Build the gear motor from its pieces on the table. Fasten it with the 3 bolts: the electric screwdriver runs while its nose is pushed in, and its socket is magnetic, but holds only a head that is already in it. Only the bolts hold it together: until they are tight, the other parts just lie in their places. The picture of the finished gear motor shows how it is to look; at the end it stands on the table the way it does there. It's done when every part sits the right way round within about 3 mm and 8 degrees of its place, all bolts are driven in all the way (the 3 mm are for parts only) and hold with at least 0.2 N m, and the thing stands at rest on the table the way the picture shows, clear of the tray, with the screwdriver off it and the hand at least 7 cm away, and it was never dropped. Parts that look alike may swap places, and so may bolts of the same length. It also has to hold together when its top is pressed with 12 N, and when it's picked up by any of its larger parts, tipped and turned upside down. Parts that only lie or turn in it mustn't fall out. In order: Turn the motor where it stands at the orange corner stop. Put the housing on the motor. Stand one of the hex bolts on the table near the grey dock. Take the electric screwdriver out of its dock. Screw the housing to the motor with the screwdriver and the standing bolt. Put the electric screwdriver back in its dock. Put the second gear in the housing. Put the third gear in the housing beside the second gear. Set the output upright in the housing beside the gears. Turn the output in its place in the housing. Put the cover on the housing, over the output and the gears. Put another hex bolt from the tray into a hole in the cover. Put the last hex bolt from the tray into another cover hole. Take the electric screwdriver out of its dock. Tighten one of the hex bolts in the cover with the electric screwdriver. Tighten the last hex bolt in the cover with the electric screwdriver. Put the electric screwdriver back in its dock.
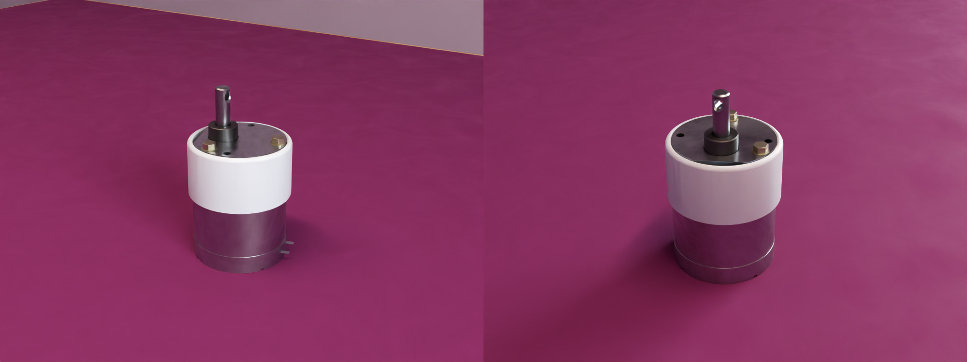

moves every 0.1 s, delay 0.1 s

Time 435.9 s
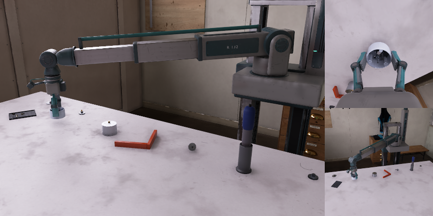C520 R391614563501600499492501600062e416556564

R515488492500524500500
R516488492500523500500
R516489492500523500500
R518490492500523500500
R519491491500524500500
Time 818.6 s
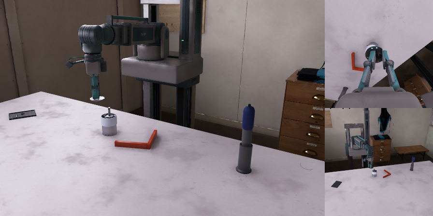C520 R439589542501600499495501600017e448534565

R522503488500523500500
R521505491500523500500
R519507494500523500500
R515508498500522500500
R511509500500519500500
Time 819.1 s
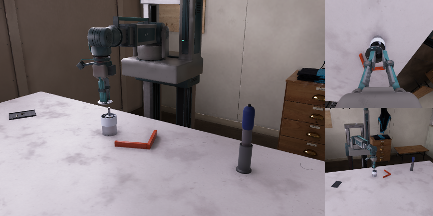C520 R448591537501600500529500596017e455536560

R507513502499514500500
R503515502
R501512501
R500506500500501500500
R500501500
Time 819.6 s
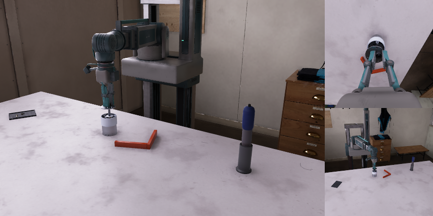C520 R451596538500600499544501590017e458540561

hold
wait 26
R500499500501501501500
hold
hold
R500499500
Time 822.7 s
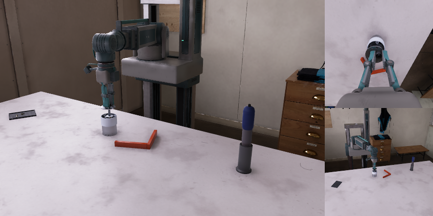C520 R451596538500600500544500590017e458540561

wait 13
R500501500
R500503500
R500504500
R500504500
R500504500
